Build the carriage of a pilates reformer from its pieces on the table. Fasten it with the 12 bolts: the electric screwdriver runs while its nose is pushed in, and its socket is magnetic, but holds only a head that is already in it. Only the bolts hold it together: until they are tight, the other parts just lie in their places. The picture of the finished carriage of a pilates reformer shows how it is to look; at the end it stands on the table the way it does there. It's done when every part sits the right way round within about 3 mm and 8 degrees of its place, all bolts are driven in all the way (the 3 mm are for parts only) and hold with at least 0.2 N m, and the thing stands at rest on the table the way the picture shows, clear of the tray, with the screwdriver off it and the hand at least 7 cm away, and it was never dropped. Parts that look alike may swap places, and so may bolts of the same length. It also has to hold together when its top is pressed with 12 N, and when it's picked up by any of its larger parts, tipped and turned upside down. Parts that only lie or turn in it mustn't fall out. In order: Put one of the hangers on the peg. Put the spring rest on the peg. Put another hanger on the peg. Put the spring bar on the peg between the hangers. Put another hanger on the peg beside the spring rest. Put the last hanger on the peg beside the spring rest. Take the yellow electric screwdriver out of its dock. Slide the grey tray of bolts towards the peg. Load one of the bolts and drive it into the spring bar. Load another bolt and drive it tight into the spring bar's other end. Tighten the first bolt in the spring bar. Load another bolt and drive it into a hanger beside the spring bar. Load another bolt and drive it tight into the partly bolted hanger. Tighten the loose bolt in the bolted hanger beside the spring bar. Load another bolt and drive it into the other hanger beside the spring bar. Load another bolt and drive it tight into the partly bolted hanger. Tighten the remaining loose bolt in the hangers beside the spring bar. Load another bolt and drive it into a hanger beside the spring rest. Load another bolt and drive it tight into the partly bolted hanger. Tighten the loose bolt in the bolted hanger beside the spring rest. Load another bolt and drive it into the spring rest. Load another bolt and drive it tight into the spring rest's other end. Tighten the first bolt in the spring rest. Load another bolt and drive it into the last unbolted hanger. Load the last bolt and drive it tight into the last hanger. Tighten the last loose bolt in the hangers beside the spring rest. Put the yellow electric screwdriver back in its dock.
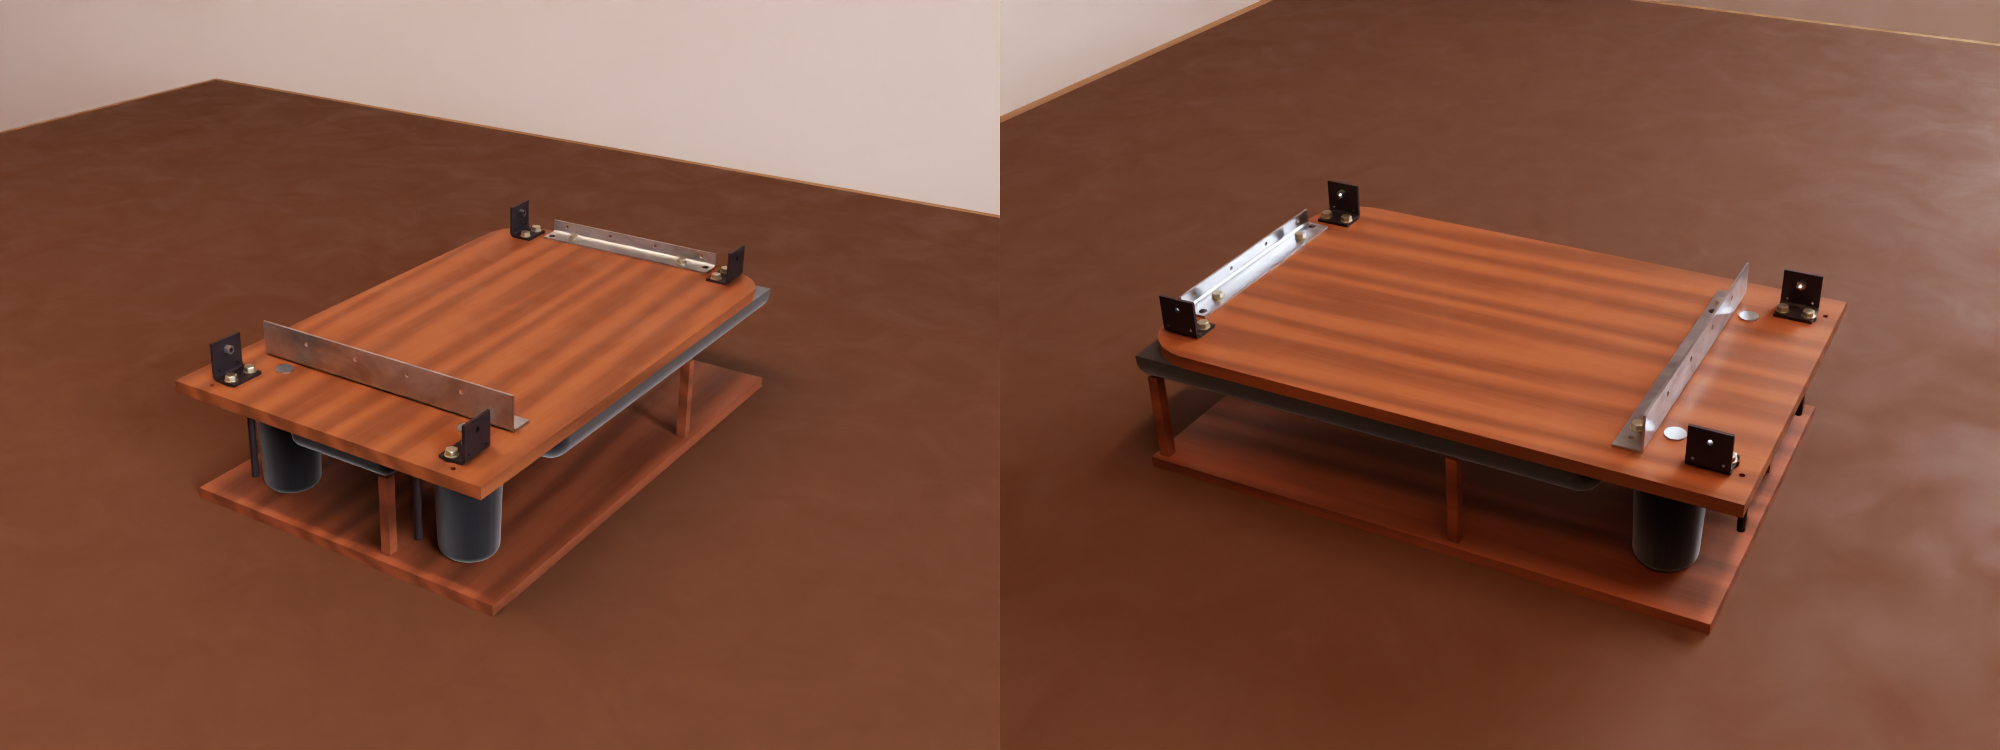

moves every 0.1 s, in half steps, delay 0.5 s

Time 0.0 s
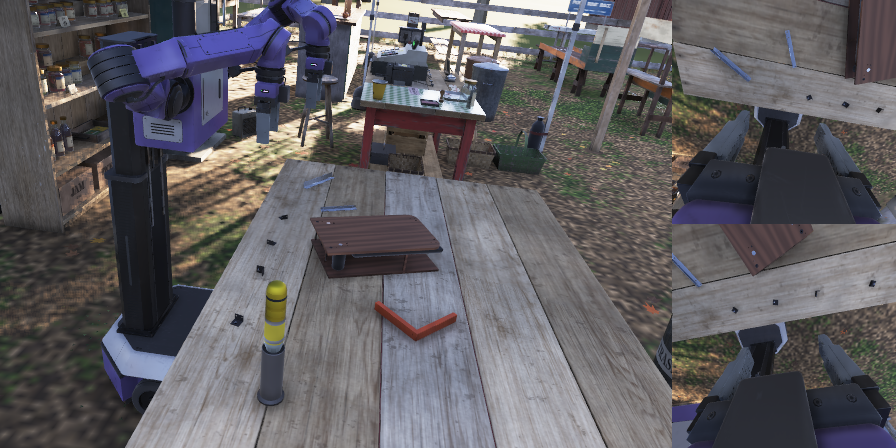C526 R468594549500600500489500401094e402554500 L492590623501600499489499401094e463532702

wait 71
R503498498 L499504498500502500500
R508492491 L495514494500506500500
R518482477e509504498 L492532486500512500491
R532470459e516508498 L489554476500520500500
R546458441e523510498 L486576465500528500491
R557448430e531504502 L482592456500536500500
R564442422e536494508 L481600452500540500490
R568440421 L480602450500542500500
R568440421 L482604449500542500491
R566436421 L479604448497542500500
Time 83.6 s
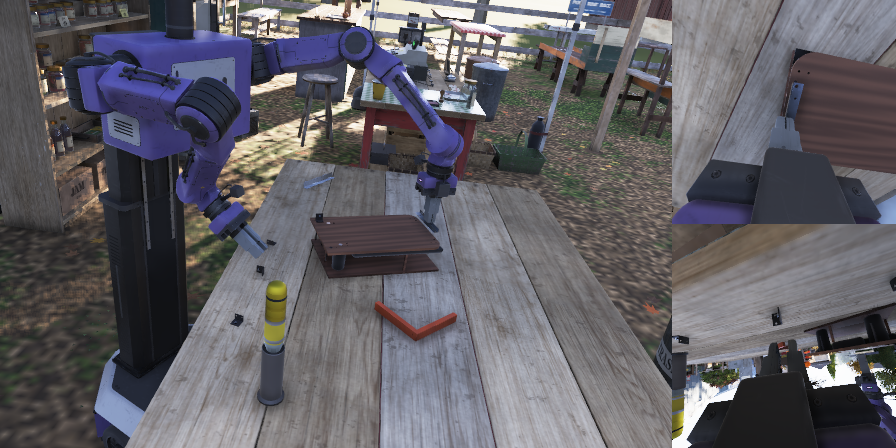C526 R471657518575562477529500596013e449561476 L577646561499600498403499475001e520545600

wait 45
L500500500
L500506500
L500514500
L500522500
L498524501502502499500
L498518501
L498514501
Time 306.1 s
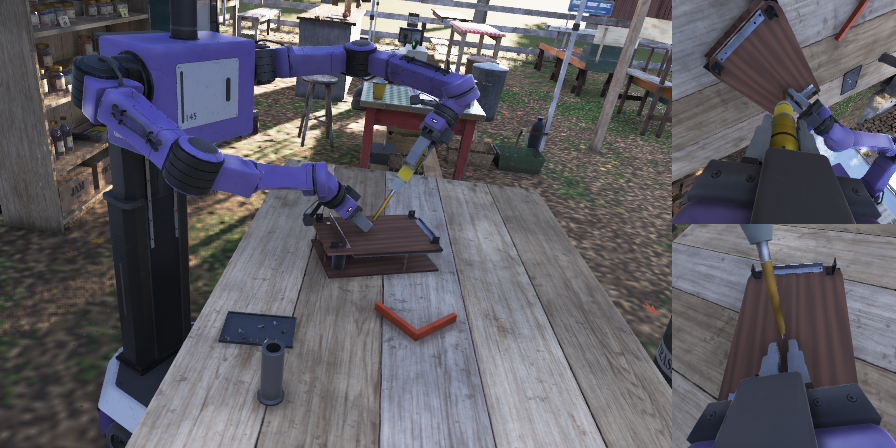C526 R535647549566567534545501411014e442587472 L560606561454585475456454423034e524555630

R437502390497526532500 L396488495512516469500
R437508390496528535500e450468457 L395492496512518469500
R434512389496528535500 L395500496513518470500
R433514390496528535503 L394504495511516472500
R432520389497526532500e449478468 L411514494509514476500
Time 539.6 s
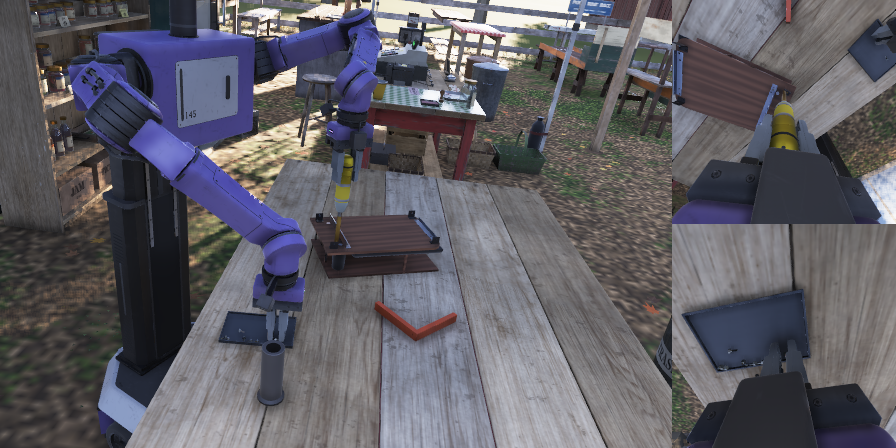C526 R486670457500600500600500497011e422560450 L515608525499600498411498454034e519534607

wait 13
R500502500
R498504501
R498508501
R498508501
R500508500
R502508499
R500500500 L500498500
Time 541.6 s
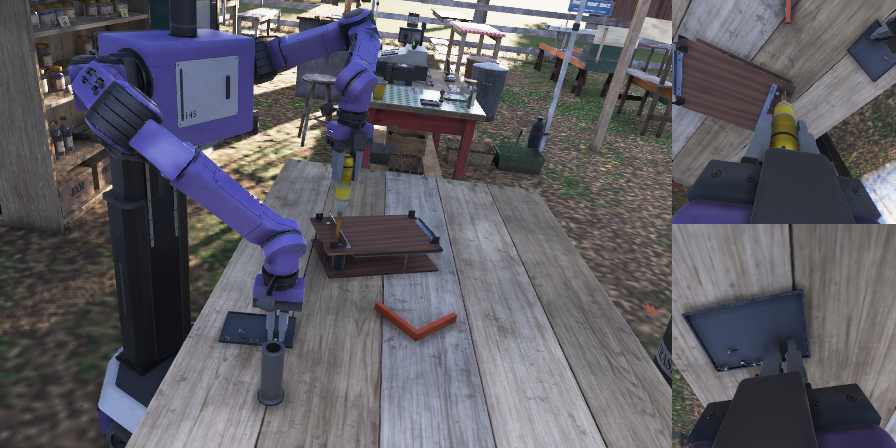C526 R486670457500600500600500497011e422560450 L515608525499600497411498454034e519534607

hold
hold
hold
hold
hold
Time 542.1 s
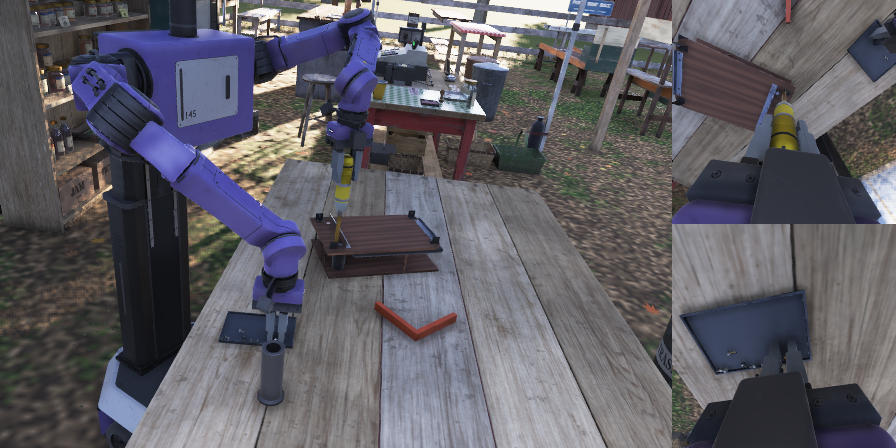C526 R486671457500600500600500497011e422561450 L515608525499600497411498454034e519534607

R500500500500500500497
hold
R500500500500500500497
hold
hold
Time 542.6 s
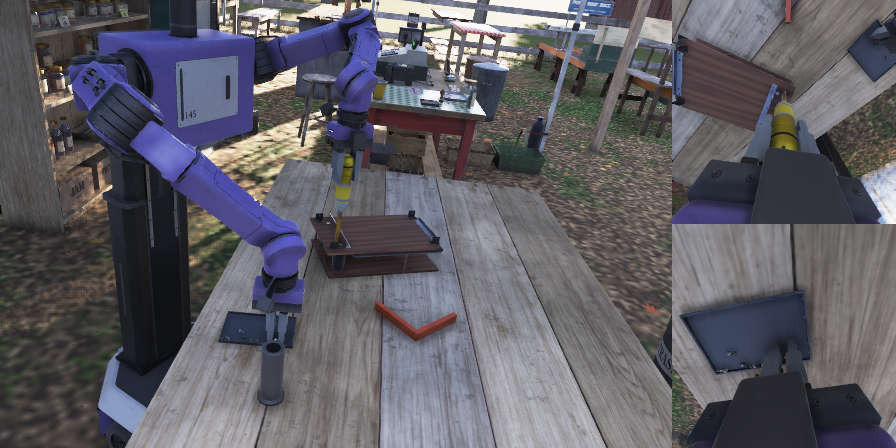C526 R486671457500600500600500497011e422561450 L515608525499600498411498454034e519534607

hold
hold
hold
hold
hold
hold
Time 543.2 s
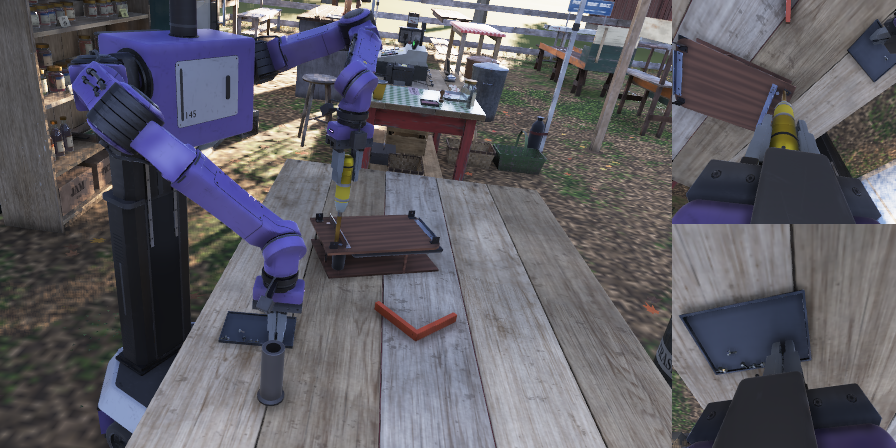C526 R486671457500600500600500497006e422561450 L515608525499600498411498454034e519534607

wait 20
R500494500
R500488503
R501484512
R503490528
R504496539
R504502539
R503508528
R501514514
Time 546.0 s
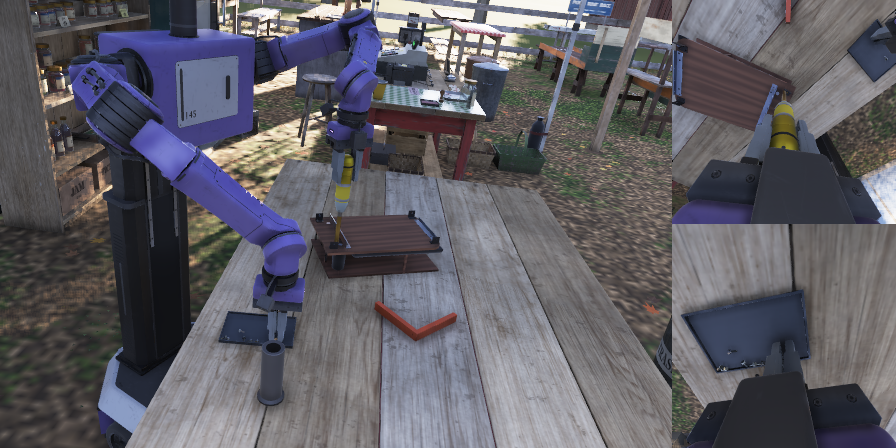C526 R486669457500600500600500497006e422560450 L515608525499600498411498454034e519534607

R501514504
hold
hold
hold
hold
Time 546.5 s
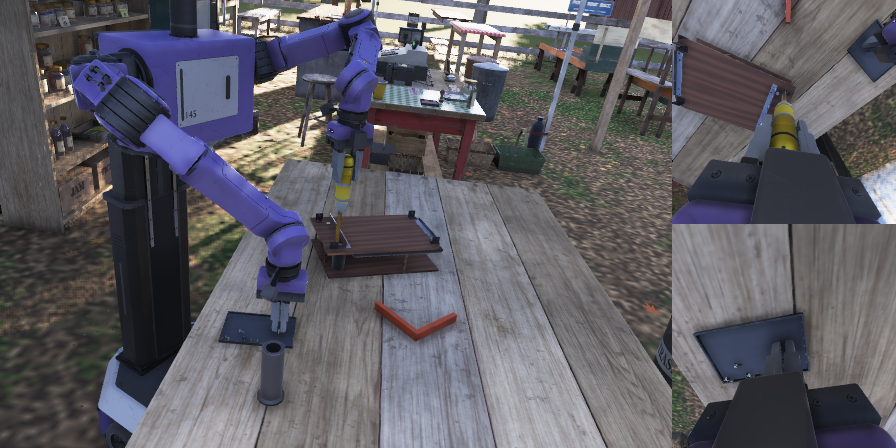C526 R487669464500600500600500497006e424558451 L515608525499600497411498454034e519534607

hold
R498502501500500500505
hold
R500502500
hold
R500500500
R500492500
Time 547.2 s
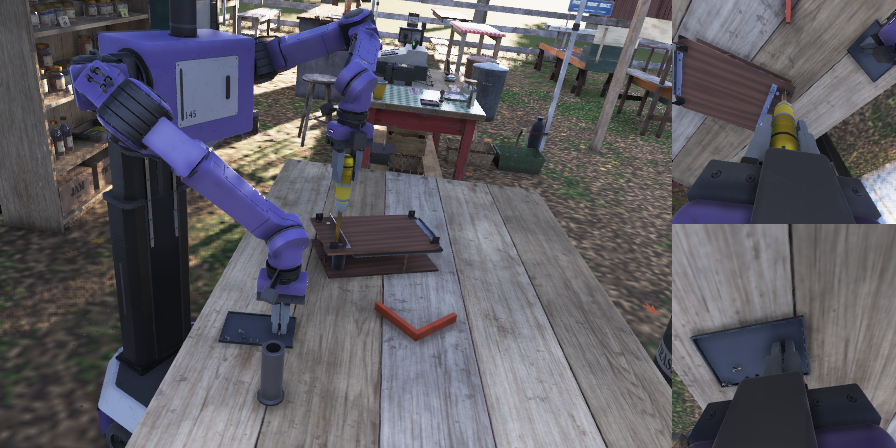C526 R487671464500600500600500497006e425559452 L515608525499600497411498454034e519534607

R500484503500500500503
R501474502499500498503
R502472503499500498496
hold
hold
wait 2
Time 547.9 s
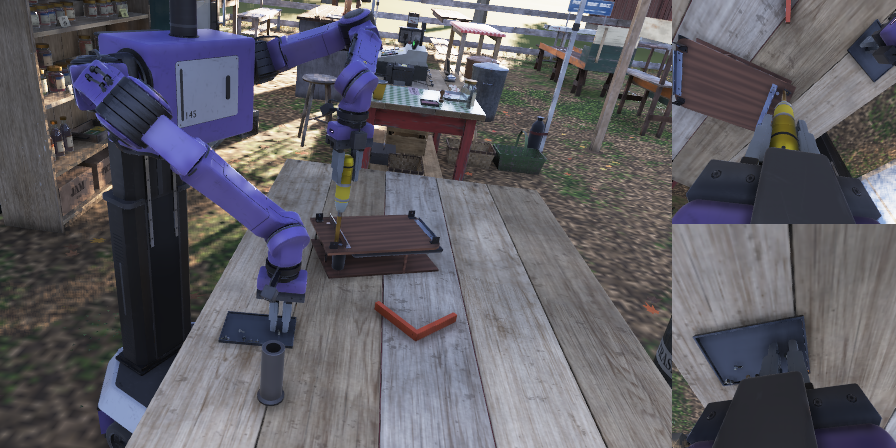C526 R487669464500600500600500497014e425559452 L515608525499600498411498454034e519534607

R498498501
R498498501500500500503
R498498501500500500503
R500500500500500500496
hold
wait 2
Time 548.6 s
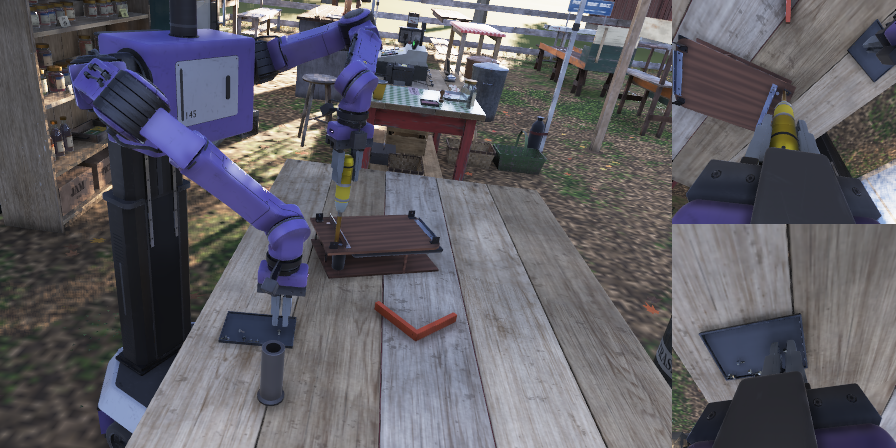C526 R487666465500600500600500497010e424556452 L515608525499600498411498454034e519534607

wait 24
R500502493
R500506483500498500500e492514493
R500508470
R498510464500496500500
R499514468
R499514478
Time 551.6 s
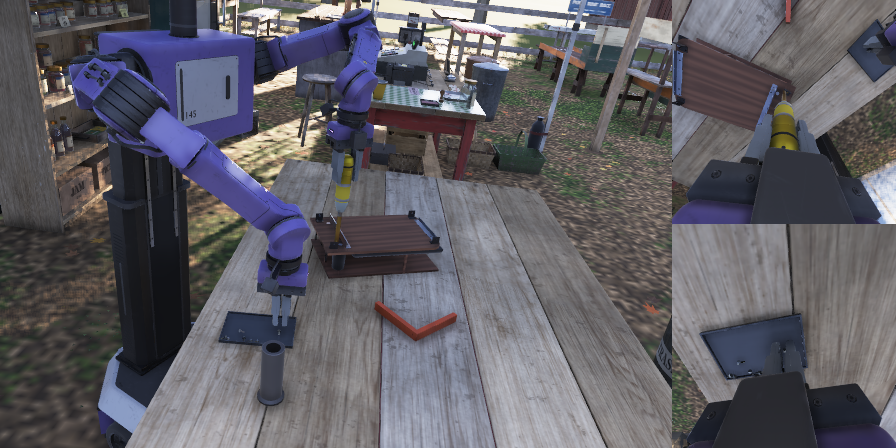C526 R487666465500600500600500497008e424556452 L515608525499600498411498454034e519534607

R500512490
R499506496500498500500
hold
hold
hold
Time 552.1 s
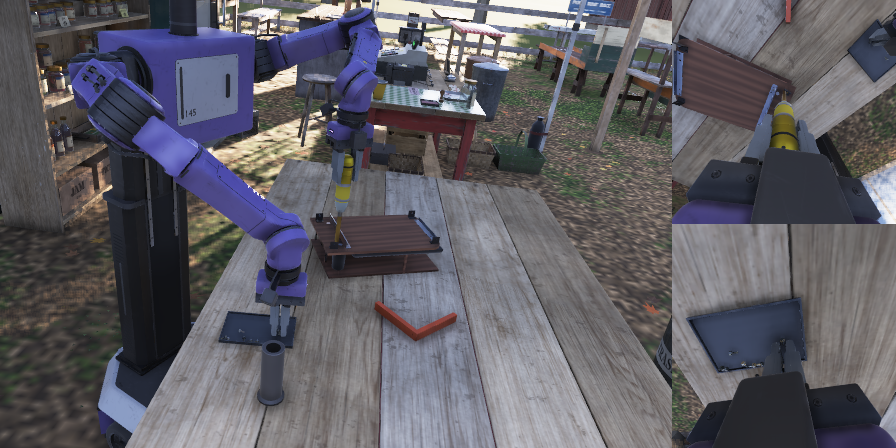C526 R487668458500600500600500499008e423559450 L515608525499600498411498454034e519534607

hold
R498502501
R498504501
R498508501
R500508500
R500508500
R500500500
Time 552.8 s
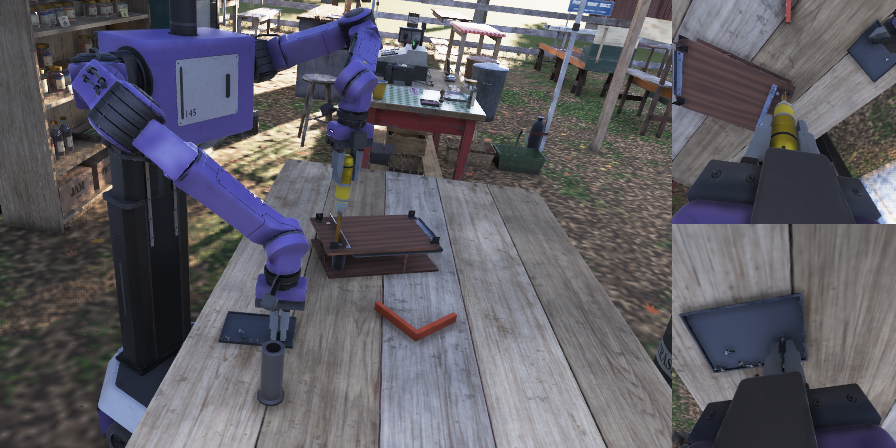C526 R487670457500600500600500499008e423560450 L515608525499600498411498454034e519534607

hold
hold
hold
hold
hold
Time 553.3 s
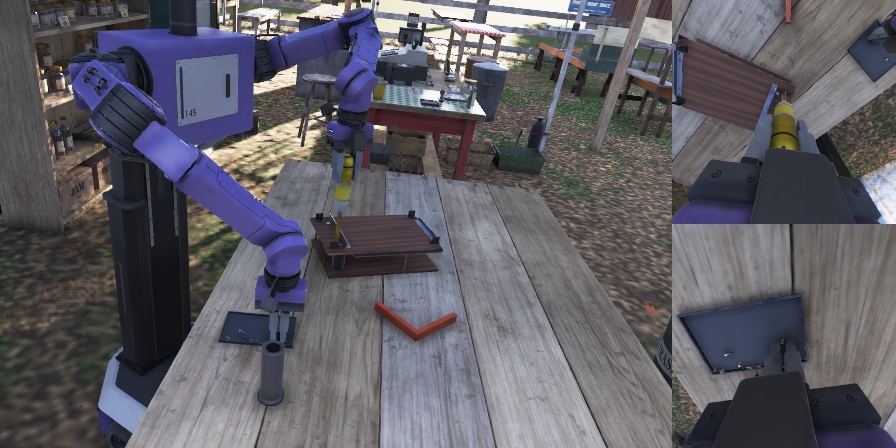C526 R487671457500600500600500499008e423561450 L515608525499600497411498454034e519534607

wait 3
L500500503
L501500504
L502500506
L503500508
hold
L501502502
L500504500
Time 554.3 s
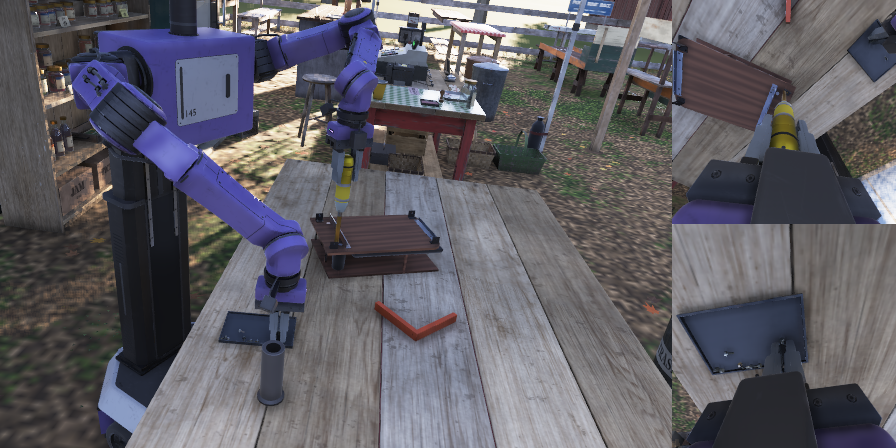C526 R487671457500600500600500499008e423561450 L515608525499600497411498454034e519534607

L499508498
L499512498
L499512498
hold
hold
